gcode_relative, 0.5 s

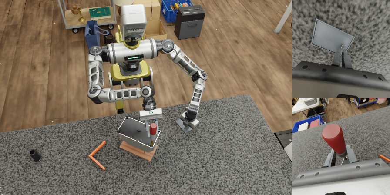R 620 -1 329, 79 -3 -61, -4 -100 0, 32. L 469 281 28, 1 0 -100, 85 52 0, 7. Base. Camera 1125 -171 1316, -59 15 -79, 21 98 3

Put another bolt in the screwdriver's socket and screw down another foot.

T1 G91 G1 X0.0 Y0.0 Z-0.8 A0.0 B0.0 C0.0 S0.0
T2 G91 G1 X0.0 Y0.0 Z0.0 A0.0 B0.0 C0.0 S8.4
